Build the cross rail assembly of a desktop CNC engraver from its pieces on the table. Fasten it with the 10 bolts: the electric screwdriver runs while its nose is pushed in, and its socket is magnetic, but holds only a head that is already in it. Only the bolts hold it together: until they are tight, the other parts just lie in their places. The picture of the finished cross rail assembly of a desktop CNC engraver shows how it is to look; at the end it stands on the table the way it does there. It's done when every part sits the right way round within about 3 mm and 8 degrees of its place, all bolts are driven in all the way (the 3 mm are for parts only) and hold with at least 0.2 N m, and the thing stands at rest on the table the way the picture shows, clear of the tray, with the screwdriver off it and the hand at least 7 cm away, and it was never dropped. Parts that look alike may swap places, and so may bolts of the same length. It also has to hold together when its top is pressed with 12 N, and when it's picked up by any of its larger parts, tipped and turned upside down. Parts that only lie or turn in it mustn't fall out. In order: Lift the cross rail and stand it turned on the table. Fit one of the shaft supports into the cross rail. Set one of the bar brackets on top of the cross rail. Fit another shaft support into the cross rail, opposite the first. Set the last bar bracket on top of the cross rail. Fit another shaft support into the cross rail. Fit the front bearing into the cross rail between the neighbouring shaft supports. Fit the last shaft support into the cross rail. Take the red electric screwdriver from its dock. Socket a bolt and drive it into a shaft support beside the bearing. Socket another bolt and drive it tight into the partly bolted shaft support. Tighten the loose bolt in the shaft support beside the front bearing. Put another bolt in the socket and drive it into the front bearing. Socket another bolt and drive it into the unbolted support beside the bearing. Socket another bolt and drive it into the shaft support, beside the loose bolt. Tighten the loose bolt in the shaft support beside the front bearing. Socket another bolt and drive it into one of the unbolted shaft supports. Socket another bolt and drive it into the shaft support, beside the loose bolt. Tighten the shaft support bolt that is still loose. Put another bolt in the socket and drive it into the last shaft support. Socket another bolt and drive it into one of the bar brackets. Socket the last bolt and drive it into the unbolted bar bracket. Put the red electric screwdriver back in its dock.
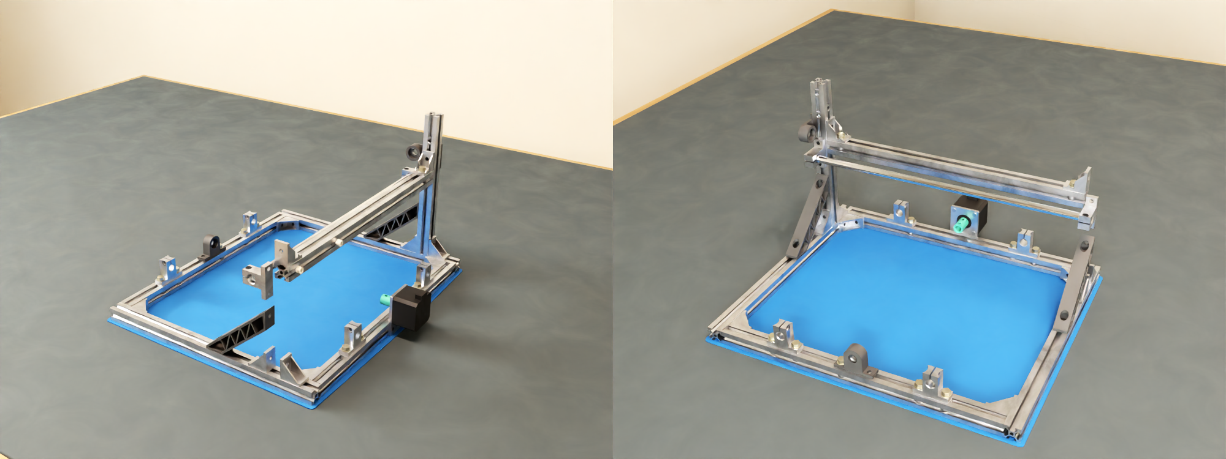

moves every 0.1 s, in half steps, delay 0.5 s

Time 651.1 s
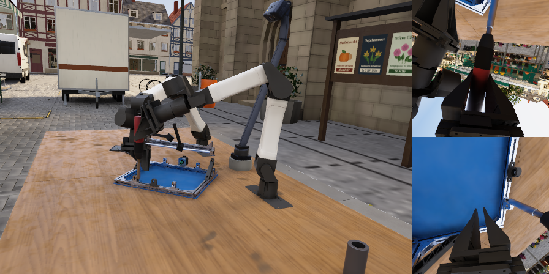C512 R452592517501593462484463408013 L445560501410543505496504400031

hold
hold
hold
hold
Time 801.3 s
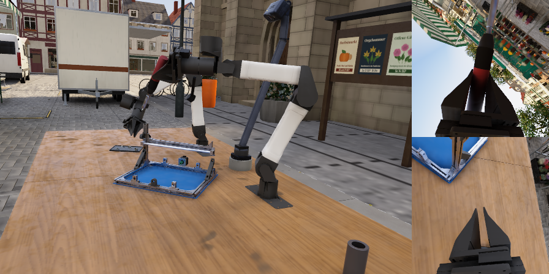C512 R421575582483571432422448465013 L460508508400500508492541409031

R508498376485464526500 L517556472476496491500
R517498374485464526500 L487570474480498484500
R525498372482464524500 L468572474482500483500
R533500373482464524500 L454564475483500487500
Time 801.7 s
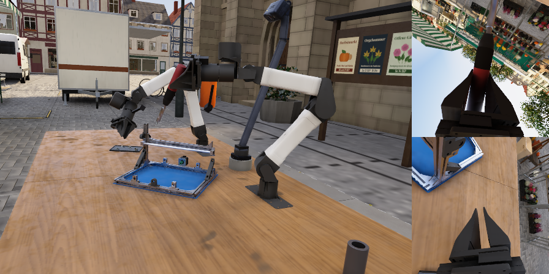C512 R416573563485564424440433455013 L476517499400506502500528404031

R542502377482464522500 L453550479483502495500
R550504384480464522500 L456530484487502505500
R559508386480464522500 L463512489490502512500
R567510388480466520500 L470494492
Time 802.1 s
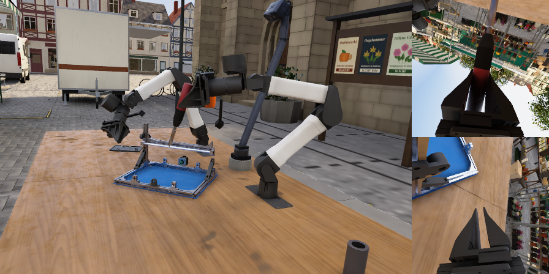C512 R418573543492556417460422451013 L479535495403523498505514401031

R573510389479466518500 L474476495
R578508392479466518500 L479460496
R581506398479466518500 L479450496497500525500
R583504406479468518500
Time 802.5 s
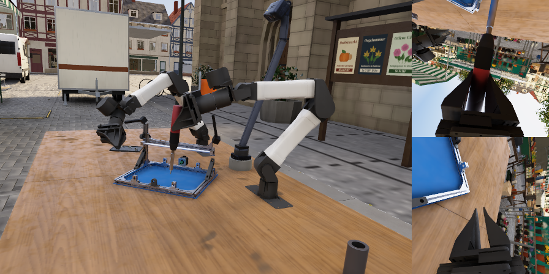C512 R425573523503546411480413454013 L475551491407537496506505400031

R588506411479468517500 L481450498
R595510415478468515500 L481448498498500523500
R612516416478466515500
R645526411480462514500
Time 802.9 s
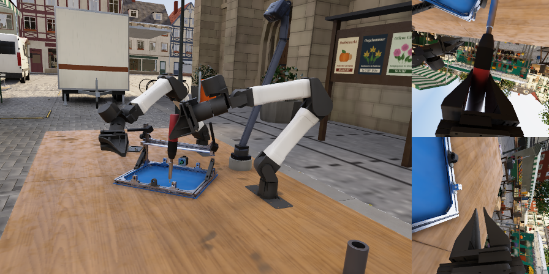C512 R437574505515537408498407462013 L474555491408538496506504400031

R672536412484458511500
R693546416489454506500
R705556422496454503500
R702562430
